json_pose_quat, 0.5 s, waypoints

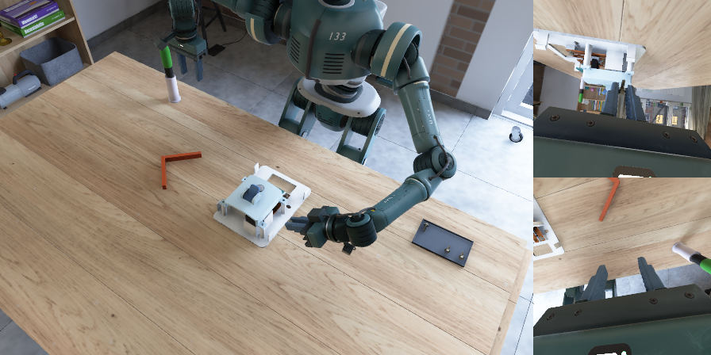R 329 -310 266, 0 0 -100, 0 -100 0, 53. L 530 195 113, 2 -85 -53, 100 -3 9, 13. Base. Camera 1103 511 1027, -55 -38 -75, -57 82 0
{"right": {"position": [0.329, -0.310, 0.266], "rotation": [0.000, 1.000, -0.002, 0.001], "gripper": 0.053}, "left": {"position": [0.530, 0.195, 0.113], "rotation": [0.362, 0.643, 0.594, -0.319], "gripper": 0.013}, "base": [0.000, 0.000, 0.000]}

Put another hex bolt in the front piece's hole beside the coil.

{"right": {"rotation": [-0.002, 1.000, -0.007, -0.002]}, "left": {"position": [0.548, 0.127, 0.100], "rotation": [0.354, 0.610, 0.603, -0.373], "gripper": 0.000}}
